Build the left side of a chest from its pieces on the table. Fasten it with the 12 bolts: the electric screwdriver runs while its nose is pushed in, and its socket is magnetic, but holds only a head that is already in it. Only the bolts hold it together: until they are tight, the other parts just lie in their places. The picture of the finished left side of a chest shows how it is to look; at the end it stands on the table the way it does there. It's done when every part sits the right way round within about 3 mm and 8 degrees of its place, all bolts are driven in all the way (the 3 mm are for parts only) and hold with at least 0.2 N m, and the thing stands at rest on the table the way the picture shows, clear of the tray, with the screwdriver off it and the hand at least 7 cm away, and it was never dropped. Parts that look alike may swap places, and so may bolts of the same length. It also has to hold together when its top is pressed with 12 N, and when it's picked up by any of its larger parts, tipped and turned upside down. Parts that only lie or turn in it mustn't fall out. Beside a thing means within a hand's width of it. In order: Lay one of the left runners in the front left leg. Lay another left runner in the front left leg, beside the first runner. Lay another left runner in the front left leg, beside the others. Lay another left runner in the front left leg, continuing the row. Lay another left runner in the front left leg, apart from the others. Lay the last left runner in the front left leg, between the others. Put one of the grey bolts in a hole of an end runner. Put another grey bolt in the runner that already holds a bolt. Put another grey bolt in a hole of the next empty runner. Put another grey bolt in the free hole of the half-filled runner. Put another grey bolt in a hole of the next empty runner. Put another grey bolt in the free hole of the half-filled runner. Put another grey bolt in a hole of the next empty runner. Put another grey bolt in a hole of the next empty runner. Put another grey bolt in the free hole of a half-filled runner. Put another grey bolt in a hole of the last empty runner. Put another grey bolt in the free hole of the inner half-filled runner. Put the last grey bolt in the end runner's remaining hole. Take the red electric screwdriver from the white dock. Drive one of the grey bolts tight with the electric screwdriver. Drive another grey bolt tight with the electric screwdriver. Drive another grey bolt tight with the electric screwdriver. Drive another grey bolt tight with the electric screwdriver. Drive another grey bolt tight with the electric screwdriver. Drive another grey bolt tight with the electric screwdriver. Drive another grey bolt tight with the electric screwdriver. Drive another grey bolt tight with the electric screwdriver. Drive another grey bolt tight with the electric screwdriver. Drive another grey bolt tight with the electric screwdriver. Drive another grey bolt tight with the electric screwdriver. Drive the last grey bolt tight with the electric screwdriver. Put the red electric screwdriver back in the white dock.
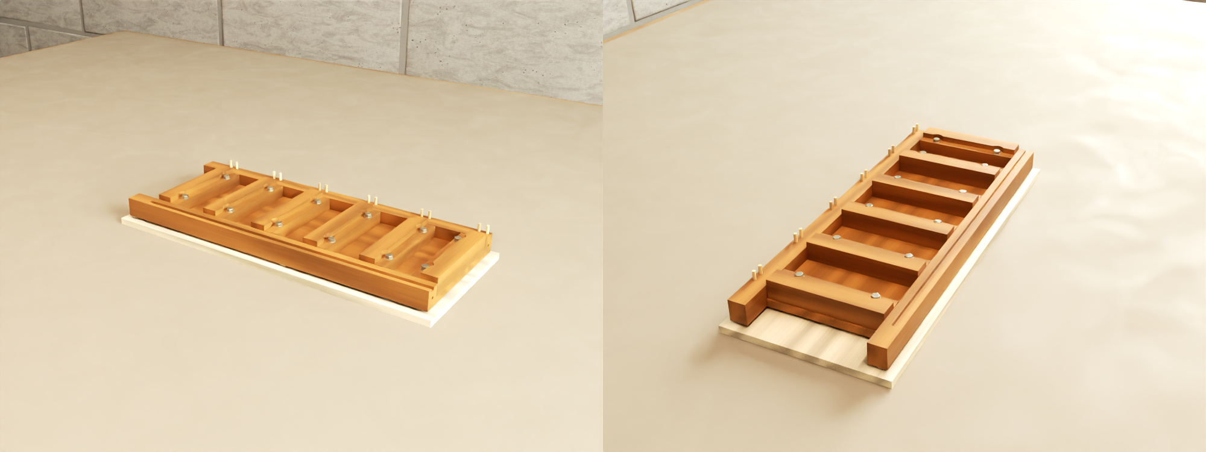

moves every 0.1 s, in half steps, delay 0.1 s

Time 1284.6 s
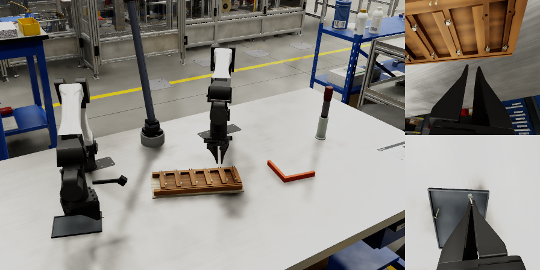C528 R430710501512599505547499412002 L520697560503596473598491481013

R578484569508484477500 L437470526485506494500
R578484569508484474500 L440472526484504496500
R576482573508484474500 L440472528483504497500
R571480577509484475500 L444474530485504498500
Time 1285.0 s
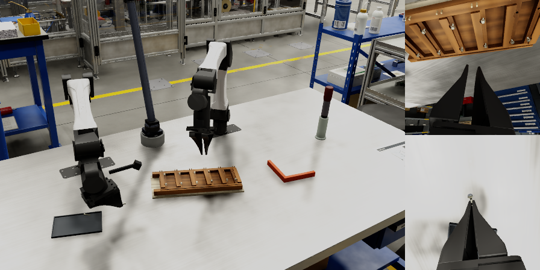C528 R445707515527595514557496418002 L508692565504593463597487478013

R567478581510482474500 L445474533484506500500
R561478583510482474500 L445478536484506500504
R554476588512484475500 L448478540483504502500
R551474593514482476500 L450480540483504502497
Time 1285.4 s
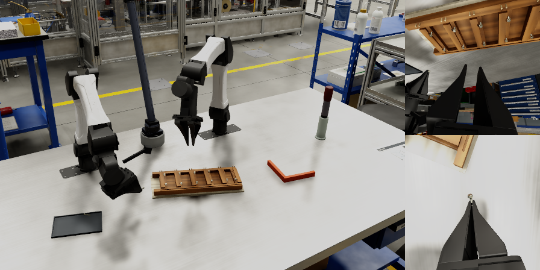C528 R457703531540588525565491425002 L497688572502588453596485475017

R545474594514482476500 L452480540482504504500
R540472596515482477500 L455482539484504505500
R532472598517482478500 L460484539484504505500
R526472600518482476500 L461484540484504507500
